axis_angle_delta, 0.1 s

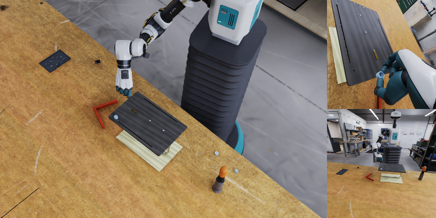R 452 -293 209, 5 -1 -100, 83 56 4, 5, tips 18 33 106, 19 59 107, 6 45 63, -11 43 56, -22 42 51. Base. Camera 1413 330 1703, -53 -24 -81, -47 88 5

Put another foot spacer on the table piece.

position: -2.3 3.1 -0.6; rotation: 0.11 0.25 0.96 7.8; gripper: 0.1; thumb: 0.0 0.3 -0.1; index: 0.1 -0.5 -0.3; middle: 0.0 -0.1 0.0; ring: 0.0 0.0 0.0; little: 0.1 0.0 0.0
base: 0.0 0.0 0.0
